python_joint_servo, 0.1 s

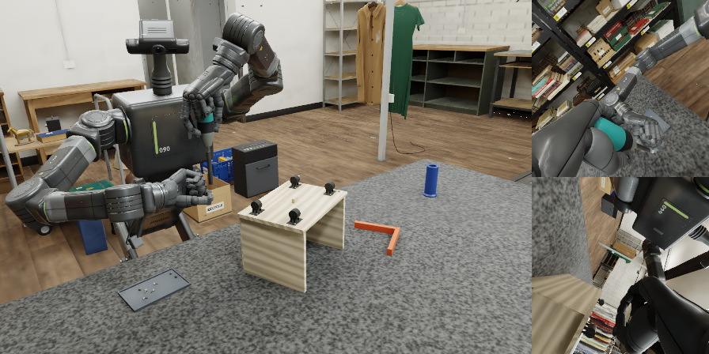R joints 72 45 -58 84 -33 74 23, 520 -88 215, 40 89 -22, -91 41 2, 0, tips 17 40 106, 19 52 108, 6 45 63, -10 43 56, -22 41 51. L joints 122 -2 -80 42 127 -88 -43, 519 -98 383, -2 1 -100, 11 99 1, 29, tips 14 -21 124, 24 -64 125, 7 -65 125, -10 -43 56, -22 -42 51. Torso joints 203. Base. Camera 1336 -492 600, -77 53 -35, 57 82 -4
right.servo_j([1.256, 0.779, -1.004, 1.458, -0.571, 1.294, 0.397])
right.gripper.move(0.000)
right.move_thumb(0.017, 0.040, 0.106)
right.move_index(0.019, 0.052, 0.108)
right.move_middle(0.006, 0.045, 0.063)
right.move_ring(-0.010, 0.043, 0.056)
right.move_little(-0.022, 0.041, 0.051)
left.servo_j([2.126, -0.028, -1.391, 0.731, 2.212, -1.541, -0.747])
left.gripper.move(0.029)
left.move_thumb(0.014, -0.021, 0.124)
left.move_index(0.024, -0.064, 0.125)
left.move_middle(0.007, -0.065, 0.125)
left.move_ring(-0.010, -0.043, 0.056)
left.move_little(-0.022, -0.042, 0.051)
torso.move(0.203)
base.move(0.000, 0.000, 0.000)

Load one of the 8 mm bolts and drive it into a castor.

right.gripper.move(0.001)
right.move_thumb(0.020, 0.053, 0.097)
right.move_index(0.022, 0.039, 0.099)
right.move_little(-0.021, 0.041, 0.052)
left.servo_j([2.125, -0.027, -1.390, 0.734, 2.211, -1.539, -0.745])
left.gripper.move(0.014)
left.move_thumb(0.016, -0.049, 0.116)
left.move_index(0.022, -0.050, 0.121)
left.move_middle(0.006, -0.053, 0.120)
left.move_little(-0.022, -0.041, 0.051)
